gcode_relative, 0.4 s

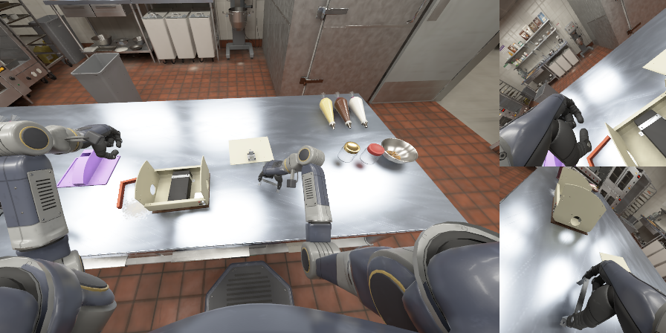R 473 -118 46, -5 3 -100, 49 87 0, 49, tips 15 3 126, 15 90 127, 6 45 63, -10 43 56, -22 42 51. L 504 397 263, 14 0 -99, -99 0 -14, 3, tips 18 -34 106, 18 -60 108, 6 -44 74, -10 -40 66, -21 -39 60. Base. Camera 107 -4 672, 59 -5 -80, -7 -100 0

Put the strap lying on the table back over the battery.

T1 G91 G1 X0.8 Y4.1 Z45.0 A0.0 B0.0 C0.5 S34.1
T2 G91 G1 X0.0 Y0.0 Z0.0 A0.0 B0.0 C0.0 S3.2
